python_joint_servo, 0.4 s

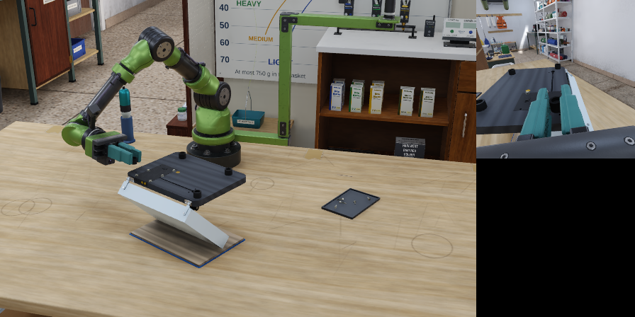R joints 17 45 -22 96 43 133 -15, 473 -57 205, 42 90 -5, 90 -42 12, 17. Camera 1824 575 840, -88 -24 -40, -26 97 -1
arm.servo_j([0.303, 0.778, -0.391, 1.668, 0.751, 2.326, -0.266])
arm.gripper.move(0.017)

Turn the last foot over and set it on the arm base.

arm.servo_j([0.327, 0.823, -0.371, 1.650, 0.738, 2.382, -0.207])
arm.gripper.move(0.000)
